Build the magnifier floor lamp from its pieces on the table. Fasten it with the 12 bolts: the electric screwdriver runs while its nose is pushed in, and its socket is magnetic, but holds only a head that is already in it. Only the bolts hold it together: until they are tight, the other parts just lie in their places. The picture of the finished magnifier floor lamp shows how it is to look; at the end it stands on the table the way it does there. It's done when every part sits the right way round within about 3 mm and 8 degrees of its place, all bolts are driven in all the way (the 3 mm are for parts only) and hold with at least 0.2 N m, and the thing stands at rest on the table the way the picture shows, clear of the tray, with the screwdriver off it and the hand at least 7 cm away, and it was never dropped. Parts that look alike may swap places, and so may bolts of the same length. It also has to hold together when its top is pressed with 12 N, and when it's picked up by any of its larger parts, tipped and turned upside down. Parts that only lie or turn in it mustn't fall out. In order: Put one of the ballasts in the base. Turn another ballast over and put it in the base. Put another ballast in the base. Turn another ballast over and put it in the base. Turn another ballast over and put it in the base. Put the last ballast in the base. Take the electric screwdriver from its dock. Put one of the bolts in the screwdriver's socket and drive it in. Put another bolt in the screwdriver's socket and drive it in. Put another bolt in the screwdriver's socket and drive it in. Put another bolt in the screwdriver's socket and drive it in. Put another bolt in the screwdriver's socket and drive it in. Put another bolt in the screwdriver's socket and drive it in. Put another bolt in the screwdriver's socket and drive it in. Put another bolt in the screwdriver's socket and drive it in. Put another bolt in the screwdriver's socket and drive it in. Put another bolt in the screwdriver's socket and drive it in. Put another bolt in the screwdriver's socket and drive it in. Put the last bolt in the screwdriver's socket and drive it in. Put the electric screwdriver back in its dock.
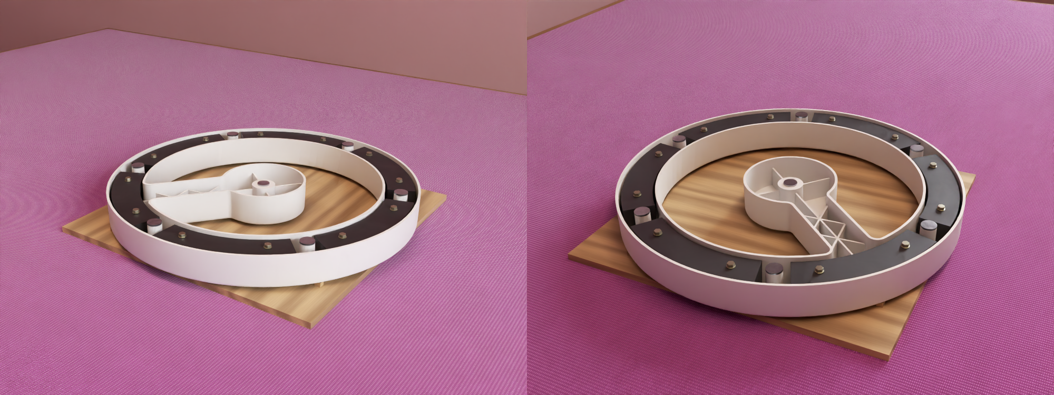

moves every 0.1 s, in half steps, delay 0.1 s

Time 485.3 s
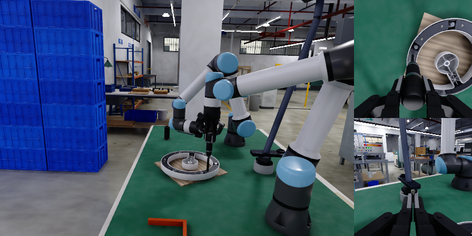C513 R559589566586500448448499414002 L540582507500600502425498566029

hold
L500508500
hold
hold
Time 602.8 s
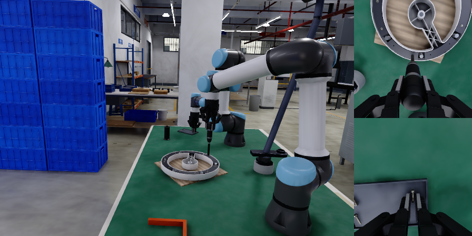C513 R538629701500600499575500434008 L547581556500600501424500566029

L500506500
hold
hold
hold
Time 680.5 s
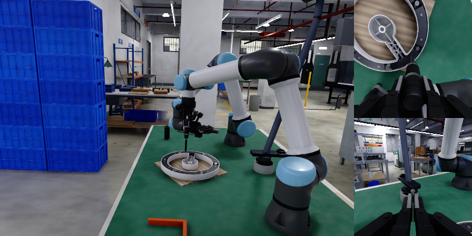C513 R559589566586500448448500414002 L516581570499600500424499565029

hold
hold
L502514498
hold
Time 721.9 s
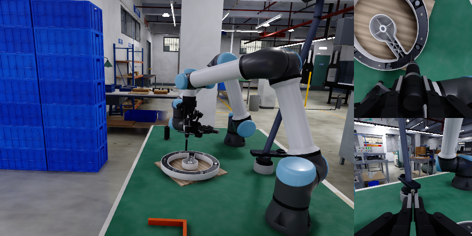C513 R559589566586500448448500414002 L517580570498600500424499565029

hold
hold
hold
hold
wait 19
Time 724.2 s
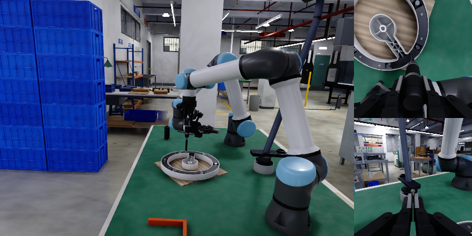C513 R559589566586500448448500414002 L517580570499600500424499565029

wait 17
L500498500
L496500500
L494500499
hold
L498500500
L498504500
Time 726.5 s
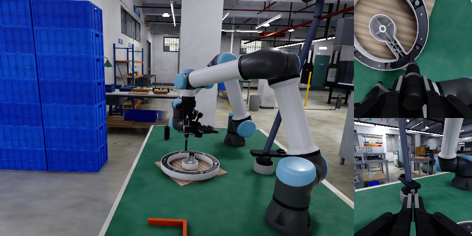C513 R559589566586500448448500414002 L516580570500600500424500565029

L498508500
L500510500
L500510500
L500510500
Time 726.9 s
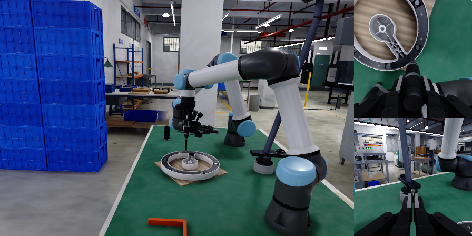C513 R559589566586500448448500414002 L516581570500600500424500565029

hold
hold
hold
L500510500
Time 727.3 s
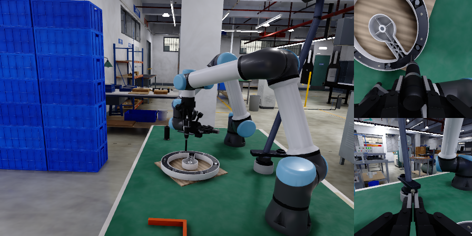C513 R559589566586500448448500414002 L516581570500600500424500565029

hold
hold
hold
hold
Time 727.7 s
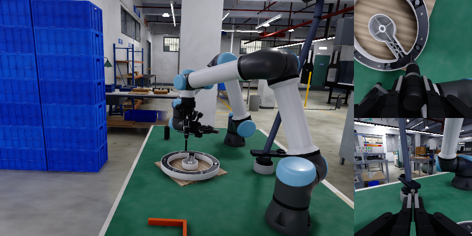C513 R559589566586500448448500414002 L516581570500600500424500565029

L500510500
hold
hold
hold
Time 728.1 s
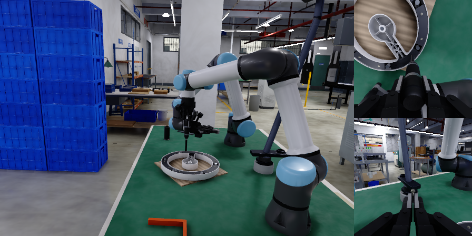C513 R559589566586500448448500414002 L516581570500600500424500565029

hold
hold
hold
hold
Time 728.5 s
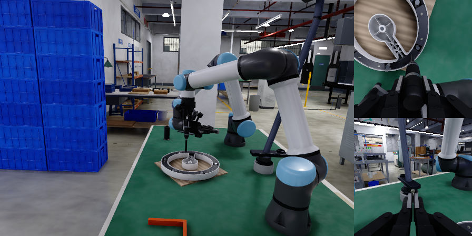C513 R559589566586500448448500414002 L516582570500600500424500565029

hold
hold
hold
L500508500
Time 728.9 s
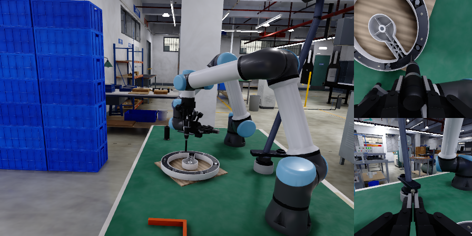C513 R559589566586500448448500414002 L516582570500600500424500565029

hold
L500510500
hold
hold
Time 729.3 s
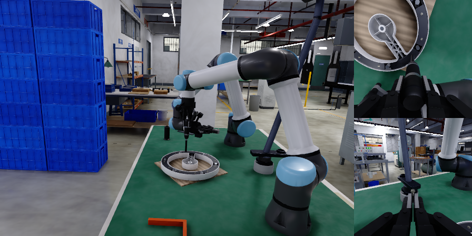C513 R559589566586500448448500414002 L516582570500600500424500565029

hold
hold
L498510500
hold
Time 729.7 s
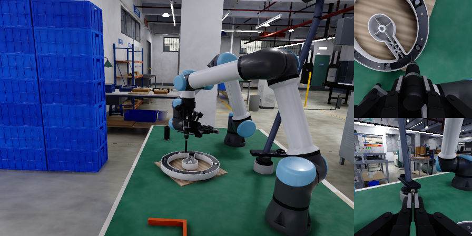C513 R559589566586500448448500414002 L516582570500600500424500565029

hold
L500508500
L500510500
hold
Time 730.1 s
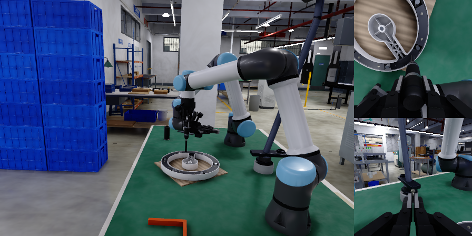C513 R559589566586500448448500414002 L516582570500600500424500565029

hold
L500510500
hold
hold
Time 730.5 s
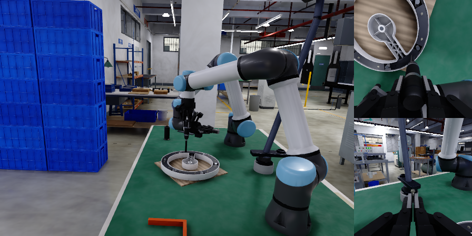C513 R559589566586500448448500414002 L516583570500600500424500565029

L500510500
hold
hold
L500510500
